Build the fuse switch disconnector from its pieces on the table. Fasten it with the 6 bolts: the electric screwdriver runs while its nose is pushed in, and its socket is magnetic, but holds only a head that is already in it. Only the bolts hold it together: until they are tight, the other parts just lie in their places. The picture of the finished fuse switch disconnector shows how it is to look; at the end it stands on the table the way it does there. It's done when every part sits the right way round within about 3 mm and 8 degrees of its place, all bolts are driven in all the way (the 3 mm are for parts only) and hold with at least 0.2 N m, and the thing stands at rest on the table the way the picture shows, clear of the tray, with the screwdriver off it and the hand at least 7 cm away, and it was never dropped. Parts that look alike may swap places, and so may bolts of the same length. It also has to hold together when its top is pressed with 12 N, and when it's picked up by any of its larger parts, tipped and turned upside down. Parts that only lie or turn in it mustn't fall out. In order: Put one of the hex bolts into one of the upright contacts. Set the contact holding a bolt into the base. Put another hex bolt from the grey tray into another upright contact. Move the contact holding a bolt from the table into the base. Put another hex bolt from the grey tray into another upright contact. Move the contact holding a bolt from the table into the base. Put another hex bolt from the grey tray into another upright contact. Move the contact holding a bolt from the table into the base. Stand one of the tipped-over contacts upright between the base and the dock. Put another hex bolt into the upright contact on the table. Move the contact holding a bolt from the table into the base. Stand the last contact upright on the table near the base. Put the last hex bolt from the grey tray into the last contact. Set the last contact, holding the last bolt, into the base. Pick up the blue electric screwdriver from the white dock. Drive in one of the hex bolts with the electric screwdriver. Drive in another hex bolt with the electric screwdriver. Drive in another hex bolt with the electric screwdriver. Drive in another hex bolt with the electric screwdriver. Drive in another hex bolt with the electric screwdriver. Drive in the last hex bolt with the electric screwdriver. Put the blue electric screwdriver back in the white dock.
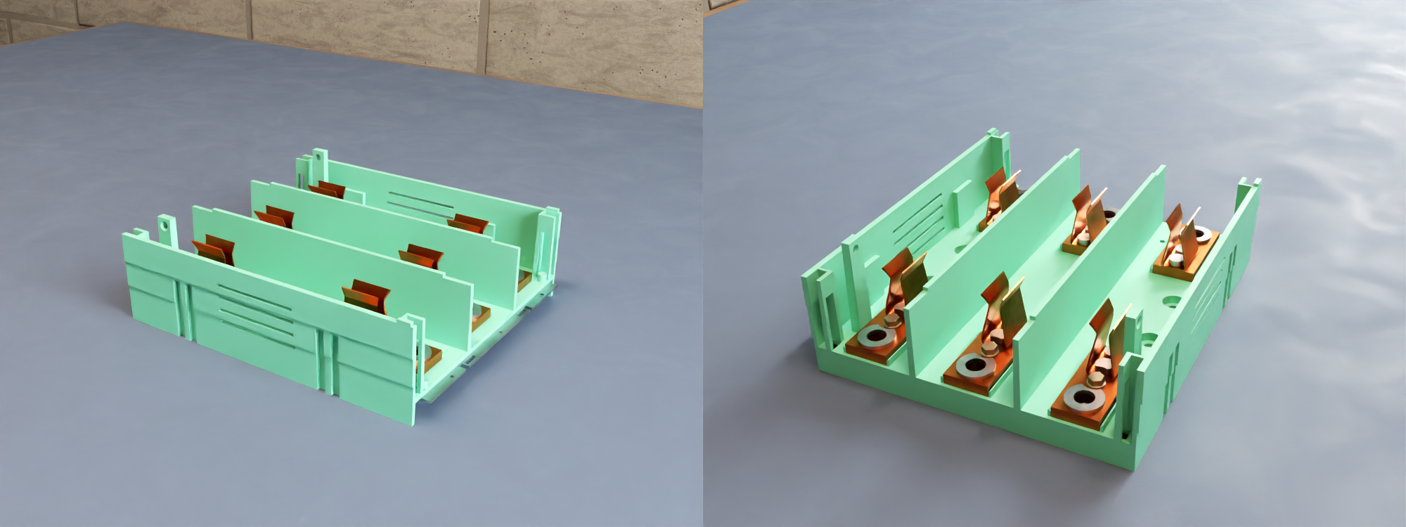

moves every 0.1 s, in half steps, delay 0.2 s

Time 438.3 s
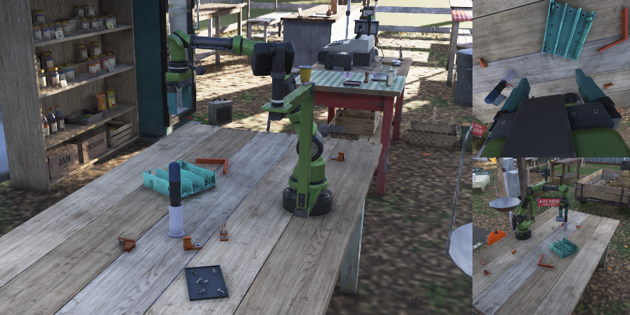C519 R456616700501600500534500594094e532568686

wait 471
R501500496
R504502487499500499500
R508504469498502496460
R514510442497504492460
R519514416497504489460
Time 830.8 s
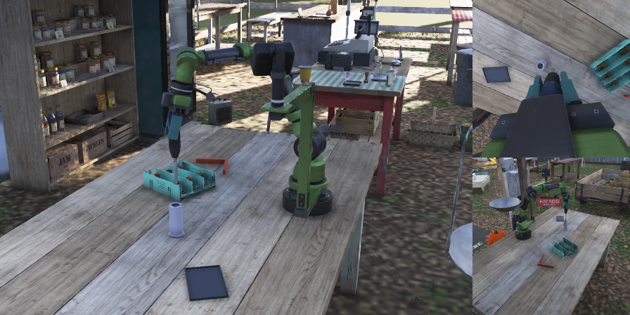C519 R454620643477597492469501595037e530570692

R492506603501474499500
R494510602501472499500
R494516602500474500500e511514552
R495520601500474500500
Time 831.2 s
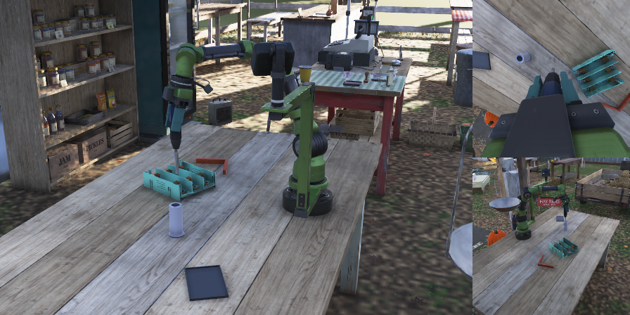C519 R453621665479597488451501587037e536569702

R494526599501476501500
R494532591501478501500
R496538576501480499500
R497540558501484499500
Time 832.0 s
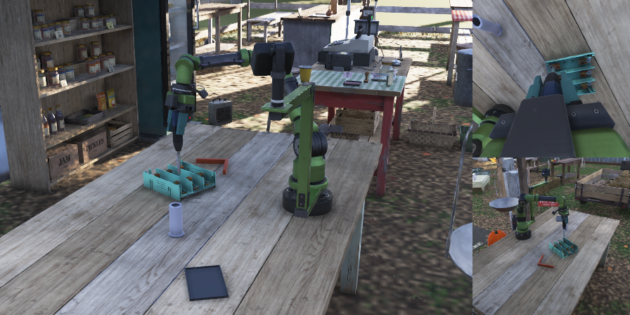C519 R452635697484597482428501569037e538577721

R500502500
hold
hold
hold
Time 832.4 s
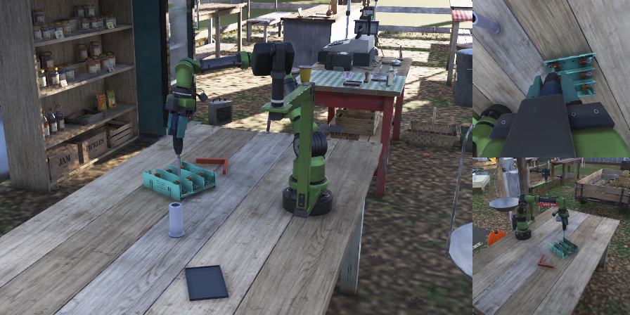C519 R452638698484597482427501568037e538579722

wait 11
R503506500
R504518501
R503530503
R503538503
R503534500
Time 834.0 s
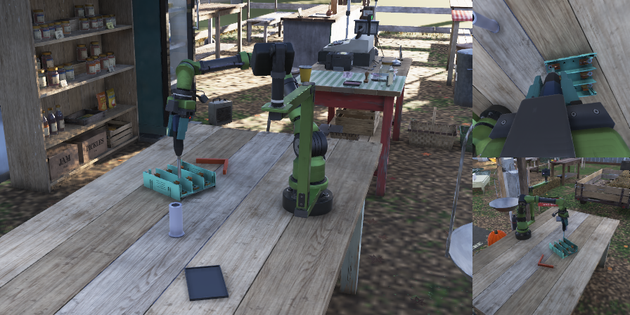C519 R452640698484597482427500568037e538579723

R503524500
R500514500
R500508500
R501504499
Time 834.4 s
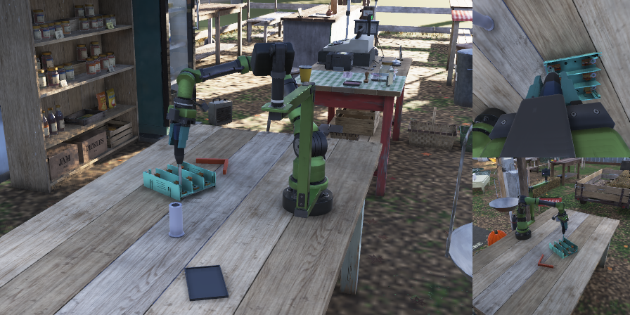C519 R452647698484597482427501568037e537580724

hold
R501498499
R504498498
R503498497
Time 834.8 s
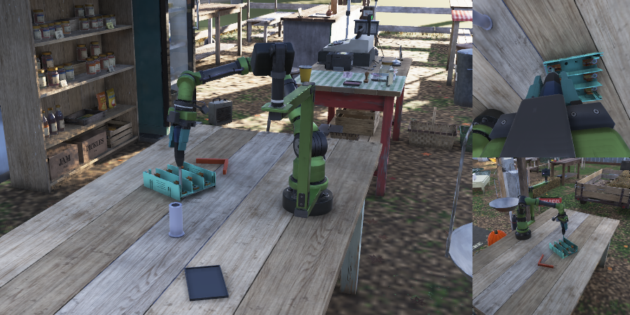C519 R453649698484597482427501568037e537581725

R503498497
R503498497
R503498497
R503494497
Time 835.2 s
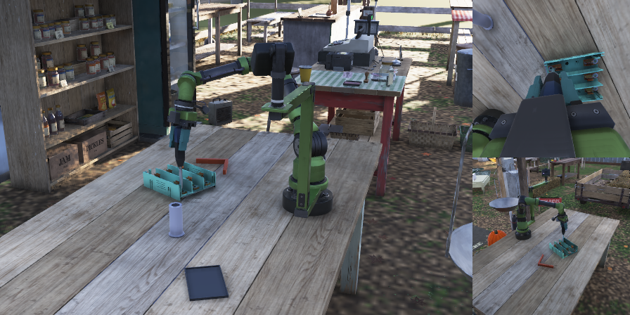C519 R453649697484597482427501568037e538580725

R501490496
R501488496
hold
R503494500
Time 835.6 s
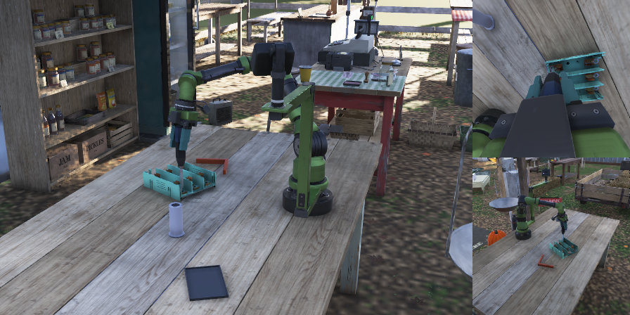C519 R454648697484597482427500568037e538580724

hold
R500498500
hold
hold
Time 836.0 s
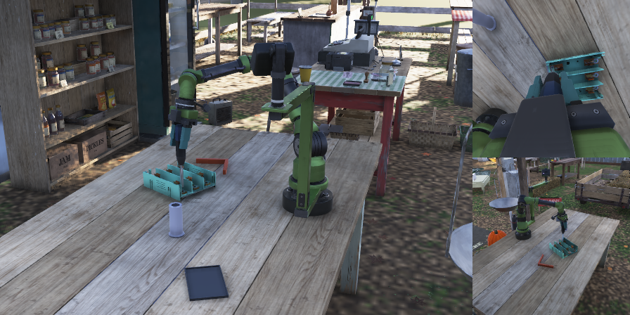C519 R454647696484597482427501568037e539579724

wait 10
R499498501
R496500504
R493502510
R492502512
R495502509
R496502504
